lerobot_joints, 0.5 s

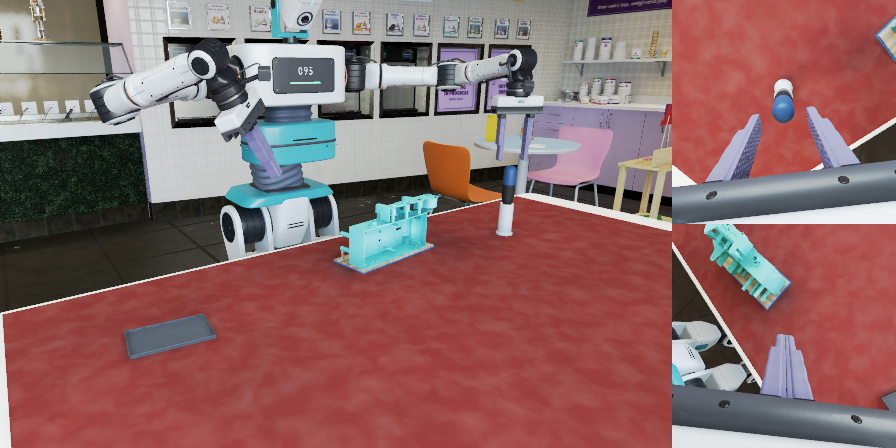R joints 65 65 -51 98 -73 92 -7, 451 -269 263, 0 49 -87, 64 -67 -37, 0. L joints 88 58 -78 71 -95 99 -18, 524 451 234, -1 1 -100, -51 -86 0, 60. Torso joints 389. Base. Camera 1365 -744 462, -78 54 -30, 57 82 -1
{"right_j1.pos": 65.4, "right_j2.pos": 64.8, "right_j3.pos": -51.4, "right_j4.pos": 98.1, "right_j5.pos": -73.0, "right_j6.pos": 91.9, "right_j7.pos": -6.8, "right_grip.pos": 0, "left_j1.pos": 87.6, "left_j2.pos": 57.9, "left_j3.pos": -78.4, "left_j4.pos": 70.6, "left_j5.pos": -94.7, "left_j6.pos": 99.1, "left_j7.pos": -18.2, "left_grip.pos": 47, "t1.pos": 388.7, "forward.pos": 0.0, "left.pos": 0.0, "turn_left.pos": 0.0}

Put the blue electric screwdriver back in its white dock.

{"right_j1.pos": 66.0, "right_j2.pos": 64.7, "right_j3.pos": -51.8, "right_j4.pos": 98.0, "right_j5.pos": -72.8, "right_j6.pos": 92.2, "right_j7.pos": -6.7, "right_grip.pos": 3, "left_j1.pos": 88.4, "left_j2.pos": 57.7, "left_j3.pos": -79.0, "left_j4.pos": 70.3, "left_j5.pos": -94.3, "left_j6.pos": 99.4, "left_j7.pos": -18.3, "left_grip.pos": 47, "t1.pos": 384.4, "forward.pos": 0.0, "left.pos": 0.1, "turn_left.pos": 0.0}
